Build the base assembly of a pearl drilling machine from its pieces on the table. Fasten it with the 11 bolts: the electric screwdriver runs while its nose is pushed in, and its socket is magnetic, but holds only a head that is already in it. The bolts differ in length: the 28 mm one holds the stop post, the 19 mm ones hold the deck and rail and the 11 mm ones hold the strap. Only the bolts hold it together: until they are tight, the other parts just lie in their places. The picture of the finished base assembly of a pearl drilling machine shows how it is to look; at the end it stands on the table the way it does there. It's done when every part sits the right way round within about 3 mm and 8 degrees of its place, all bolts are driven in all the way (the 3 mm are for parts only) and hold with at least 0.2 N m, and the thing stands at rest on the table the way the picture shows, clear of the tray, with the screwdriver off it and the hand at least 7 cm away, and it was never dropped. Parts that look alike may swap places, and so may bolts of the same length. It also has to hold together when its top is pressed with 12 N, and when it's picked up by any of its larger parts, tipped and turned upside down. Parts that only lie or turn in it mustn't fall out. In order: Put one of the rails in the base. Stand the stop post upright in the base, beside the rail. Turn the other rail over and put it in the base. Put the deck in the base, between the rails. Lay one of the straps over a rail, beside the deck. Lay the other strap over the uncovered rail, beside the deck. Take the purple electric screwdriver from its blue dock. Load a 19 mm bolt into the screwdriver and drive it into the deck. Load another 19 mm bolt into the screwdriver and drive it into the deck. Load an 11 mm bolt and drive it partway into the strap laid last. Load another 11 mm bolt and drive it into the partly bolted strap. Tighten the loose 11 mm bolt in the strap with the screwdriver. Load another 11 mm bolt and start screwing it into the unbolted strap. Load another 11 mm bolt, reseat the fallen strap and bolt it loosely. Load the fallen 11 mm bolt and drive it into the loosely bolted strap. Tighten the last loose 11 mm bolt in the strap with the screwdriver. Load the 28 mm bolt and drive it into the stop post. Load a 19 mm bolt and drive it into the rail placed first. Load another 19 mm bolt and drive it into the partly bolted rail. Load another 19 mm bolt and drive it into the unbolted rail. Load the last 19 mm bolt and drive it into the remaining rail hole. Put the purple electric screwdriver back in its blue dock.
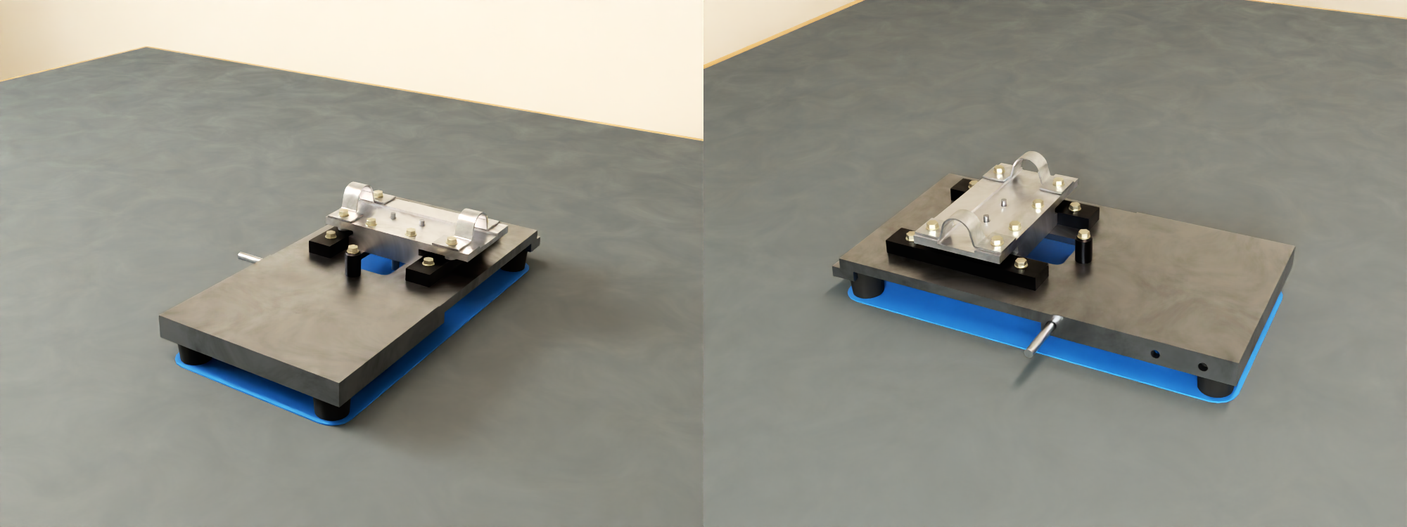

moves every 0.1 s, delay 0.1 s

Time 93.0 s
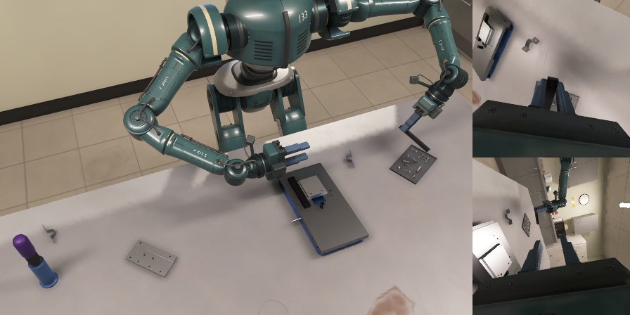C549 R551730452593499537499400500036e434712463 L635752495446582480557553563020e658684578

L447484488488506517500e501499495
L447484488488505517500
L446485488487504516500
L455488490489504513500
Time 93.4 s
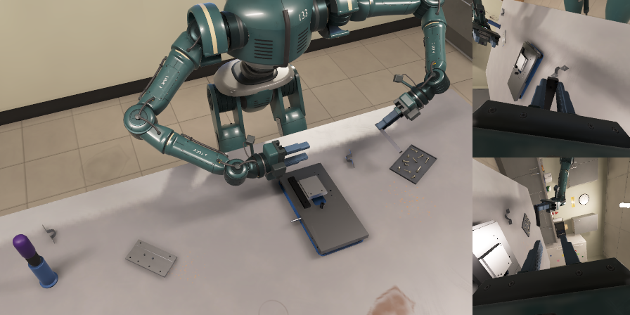C549 R551730452593499537499400500036e434711463 L612745490427562472546575548020e658685576

L469492493492502509500
L477494494494501507500
L478494495495502506500
L478494495494502506500e500510494
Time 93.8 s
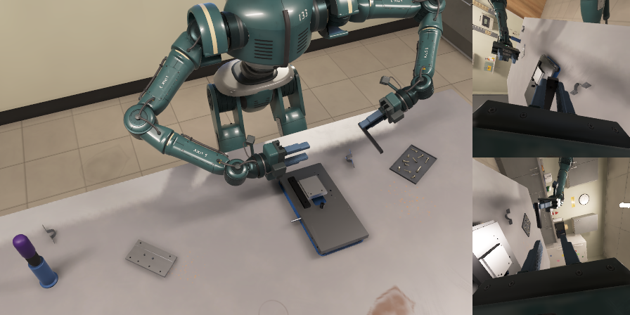C549 R551730452593499537499400500036e434711463 L598742487418548469536585537020e659687572

L477494495494501506500e499518497
Re499498498 L475493495494501507500e497524498
L474492494493502507500e496526497
L473492494493501507500e494527496
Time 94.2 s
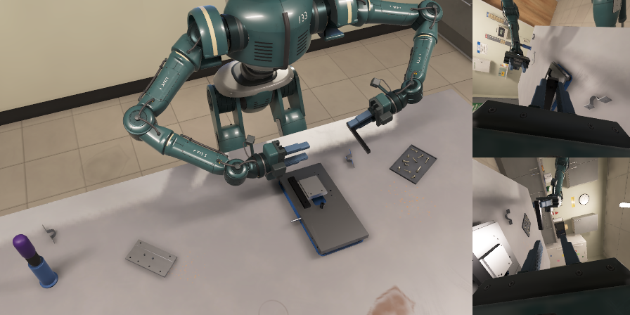C549 R551729452593500537499400500036e434712462 L587739485413538467529591529020e659694571

L464490492491501509500e491536494
L454488490489501512500e486546490
L451488489489501512500e481550487
L453488489489501511500e477549486
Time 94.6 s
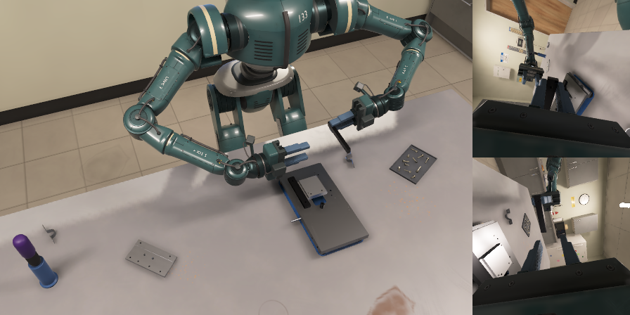C549 R551730452593499537499400500036e434711462 L570735481408519465515598515020e655710568

L458489491490501510500
L464491493493500508500e478534487
L474493494495500505500
L483495496496500503500
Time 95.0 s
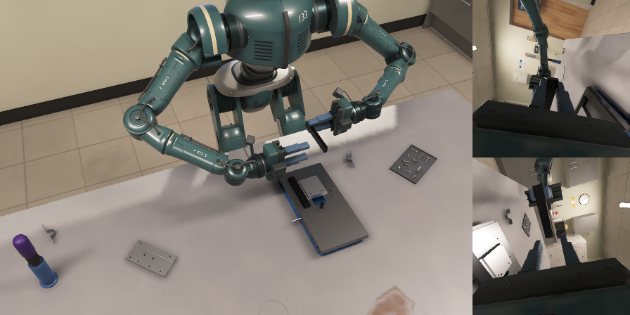C549 R551730452593499537499400500036e434711462 L553731477407503464502600503020e645728561

L492498498498500502500
L497500500
hold
hold
